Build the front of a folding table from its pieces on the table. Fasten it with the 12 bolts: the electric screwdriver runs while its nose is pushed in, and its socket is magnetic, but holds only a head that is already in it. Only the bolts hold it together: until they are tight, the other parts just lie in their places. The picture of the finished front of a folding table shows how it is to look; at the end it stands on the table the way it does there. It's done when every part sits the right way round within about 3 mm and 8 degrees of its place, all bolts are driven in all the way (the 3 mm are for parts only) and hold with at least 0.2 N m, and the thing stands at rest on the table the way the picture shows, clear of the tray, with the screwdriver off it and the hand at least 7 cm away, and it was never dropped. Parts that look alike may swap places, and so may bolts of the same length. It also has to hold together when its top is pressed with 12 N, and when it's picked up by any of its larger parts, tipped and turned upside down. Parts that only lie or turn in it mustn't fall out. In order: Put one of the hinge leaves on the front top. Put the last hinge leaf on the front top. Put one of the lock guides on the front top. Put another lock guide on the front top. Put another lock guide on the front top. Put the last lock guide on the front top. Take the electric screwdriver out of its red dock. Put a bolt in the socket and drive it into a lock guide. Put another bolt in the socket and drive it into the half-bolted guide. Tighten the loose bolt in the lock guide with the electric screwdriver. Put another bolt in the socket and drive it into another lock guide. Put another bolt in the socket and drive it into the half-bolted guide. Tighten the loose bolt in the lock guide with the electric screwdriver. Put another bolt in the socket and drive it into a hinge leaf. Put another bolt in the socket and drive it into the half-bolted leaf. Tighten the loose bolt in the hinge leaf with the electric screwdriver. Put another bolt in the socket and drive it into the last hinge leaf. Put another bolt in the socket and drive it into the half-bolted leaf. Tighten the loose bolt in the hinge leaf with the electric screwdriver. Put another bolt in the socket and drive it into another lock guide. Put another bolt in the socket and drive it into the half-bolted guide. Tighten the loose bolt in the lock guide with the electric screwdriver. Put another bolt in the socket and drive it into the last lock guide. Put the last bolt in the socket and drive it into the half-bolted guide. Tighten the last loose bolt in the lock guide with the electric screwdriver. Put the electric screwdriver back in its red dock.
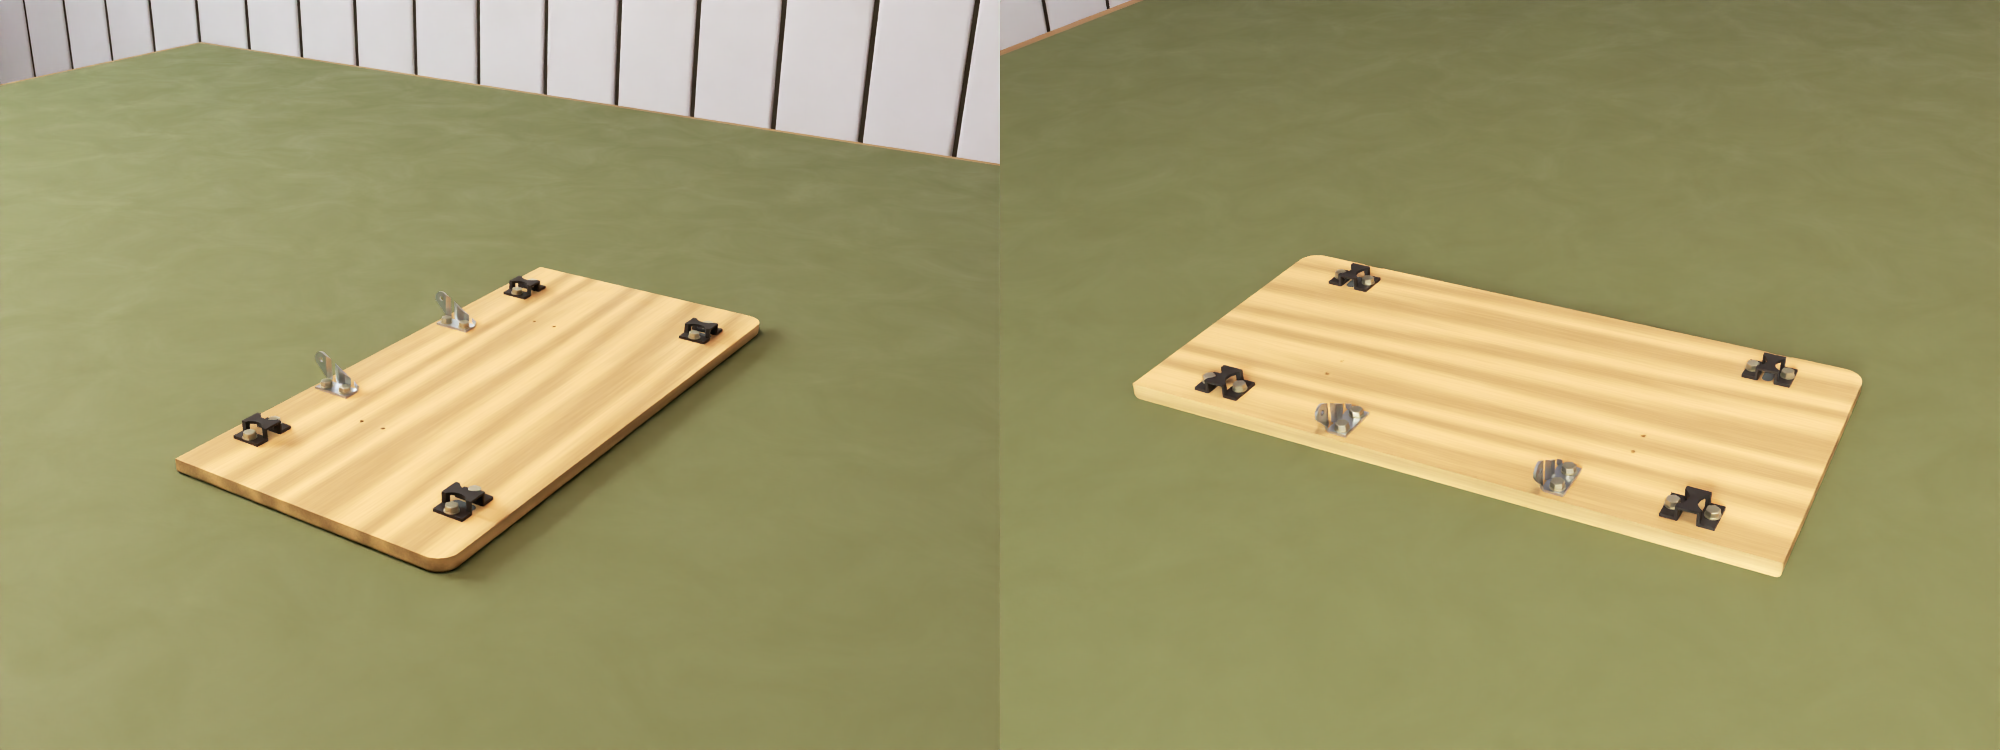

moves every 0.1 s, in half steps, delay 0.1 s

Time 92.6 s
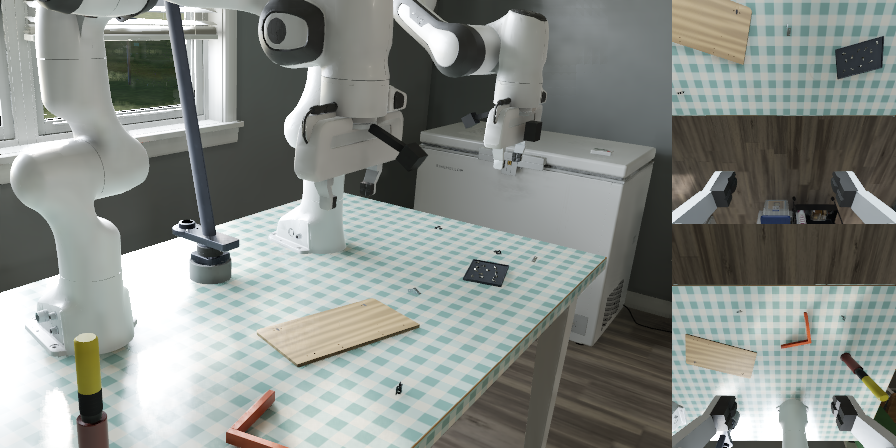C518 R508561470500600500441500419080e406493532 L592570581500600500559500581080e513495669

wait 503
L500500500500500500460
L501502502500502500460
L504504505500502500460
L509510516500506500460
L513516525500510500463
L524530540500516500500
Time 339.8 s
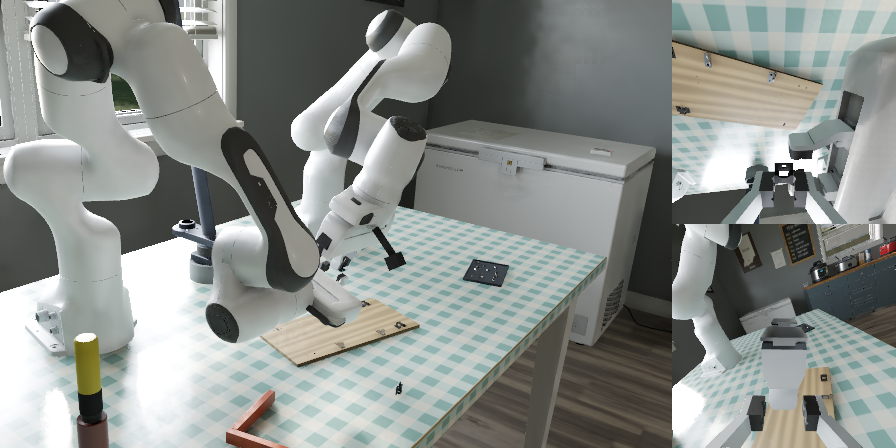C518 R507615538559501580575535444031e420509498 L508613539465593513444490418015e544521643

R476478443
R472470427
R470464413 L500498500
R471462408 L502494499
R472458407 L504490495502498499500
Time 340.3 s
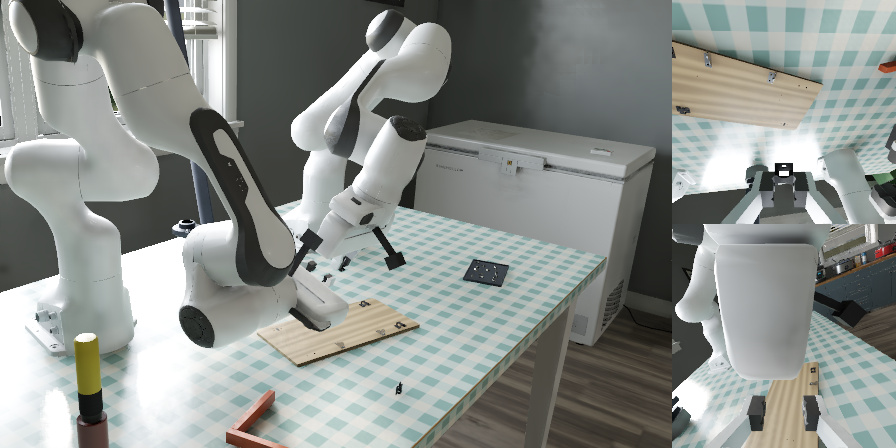C518 R500608520560501580575535444031e413505501 L508613539465593513444490418015e544521643

R472458407 L505486494502494496500
R471456405 L500496493503488493500
R473456404 L493514490504480492500
R474456403 L487532489506474488500
R474458403 L487538489507468485500
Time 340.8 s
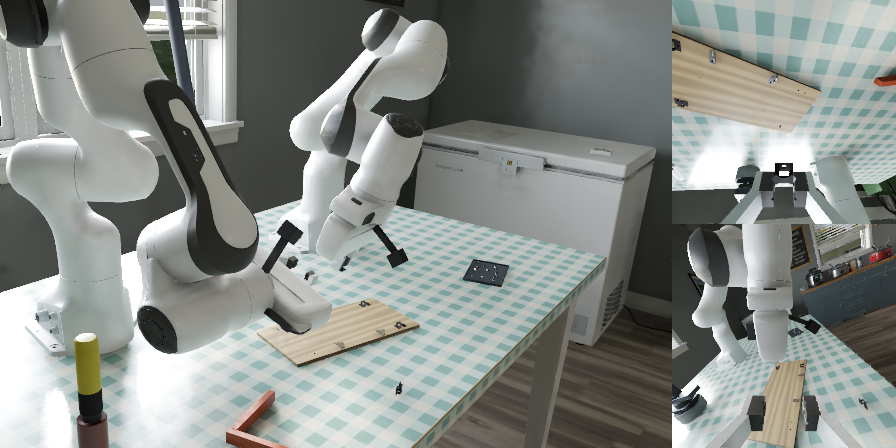C518 R493597495560501580575535444031e406502502 L508613537468594512453495412015e542520642

R473458404 L485538489505466487500
R474458405 L483538490504464485500
R472458407 L484538492504466485500
R470458406 L484538492504466485500
R464458405500500497500 L487540492502464486500
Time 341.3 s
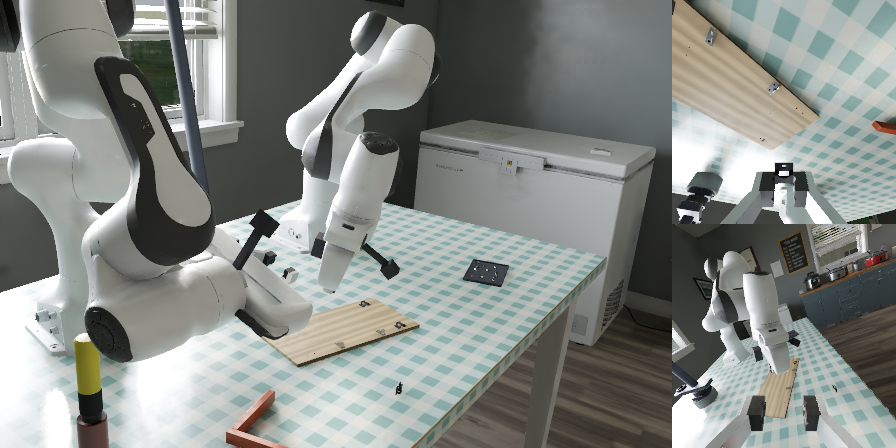C518 R486586470559501580575535444031e402504498 L504624534477597509483505402015e536521636

R461460408e474522464 L484542492502464486500
R456464408 L487540492501466487500
R453468411 L487540492501466487500
R445472414 L487538492501464487500
R437478415 L485540493501464487500
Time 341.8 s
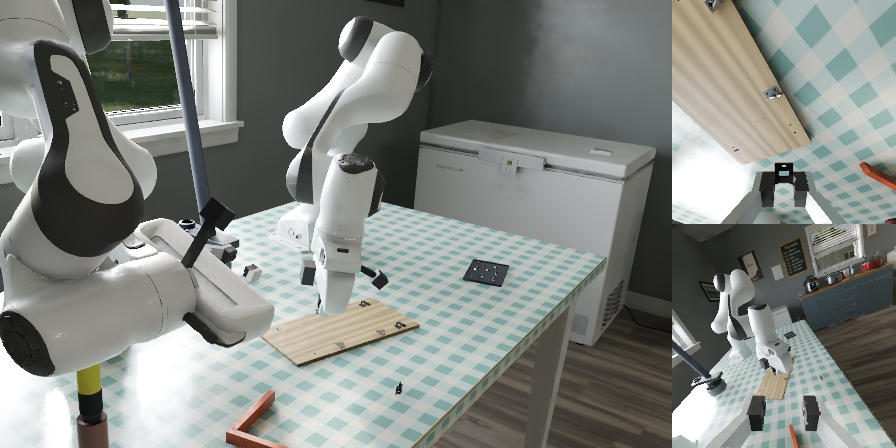C518 R474576446559501581576534444031e396509489 L501634532486599505518507402015e530522630

R431490424 L488540494498464487500
R423504437 L488540494498466487500
R414520456 L488538494497468490500
R408534478 L491534494499470491500
R408546495 L495530496497476492500
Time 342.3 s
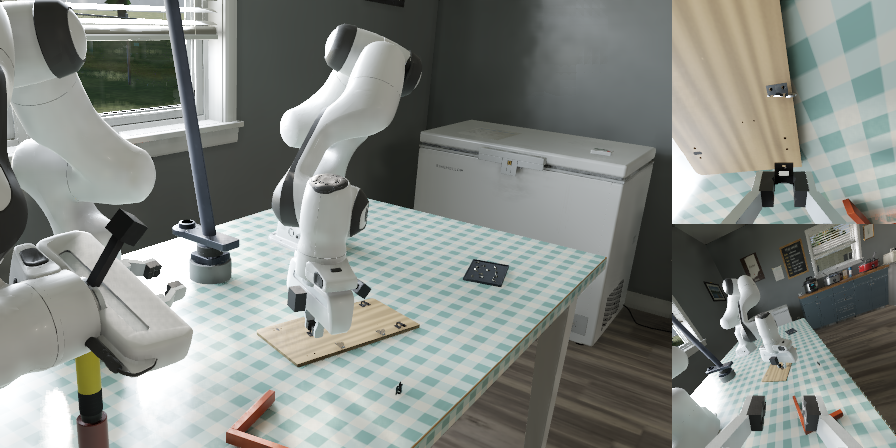C518 R454576429560500580576534444031e389517481 L498644530496600501549503413015e523526624

R409550504 L495524496498482494500
R417550505 L497518500499488496500
R429544504 L500512500499494498500
R445536502 L500506500
R461526501
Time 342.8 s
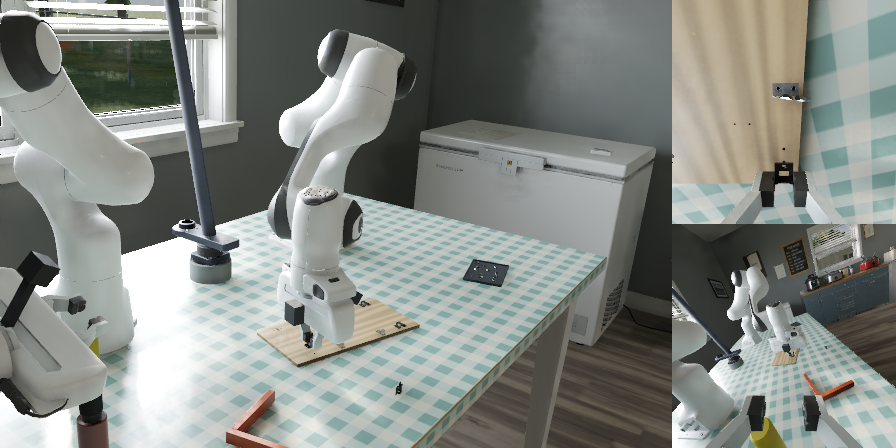C518 R433588429560500580575534444031e382521478 L497649530500600500560500420015e519528621

R476516500
R486512501
R493508500
hold
hold
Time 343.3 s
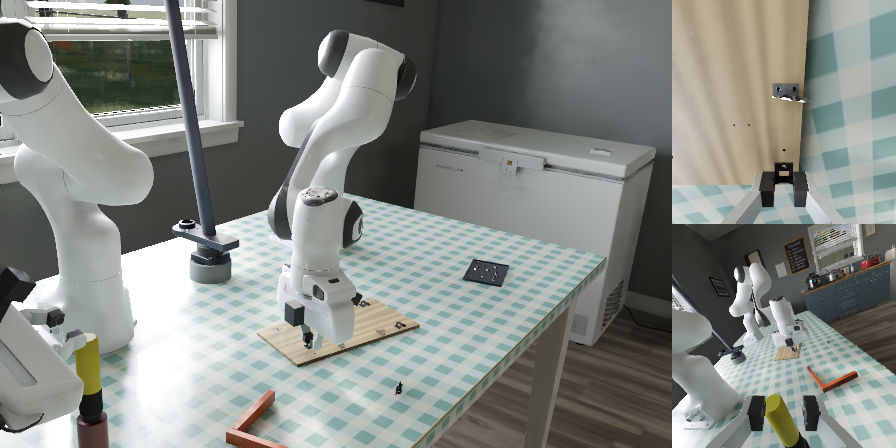C518 R427592429559500580576534444031e380523477 L497650530500600500559500420015e520528621

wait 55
L500504500
L498512501e488502494
L498520501e473502490
L500520500e466502490
L502512499
